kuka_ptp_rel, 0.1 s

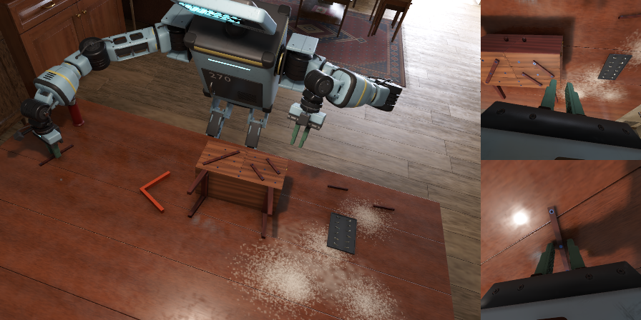R joints 111 54 -98 50 -84 75 13, 582 -554 19, -1 0 -100, -30 -95 0, 26. L joints 121 80 -68 136 -88 92 -134, 406 329 253, 34 -5 -94, 17 99 0, 18. Torso joints 371. Base. Camera 1271 324 1019, -67 -14 -73, -30 95 9

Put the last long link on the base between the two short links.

R: PTP_REL {A1 -0.21, A2 -0.20, A3 0.02, A4 -0.31, A5 0.06, A6 -0.16, A7 -0.12}
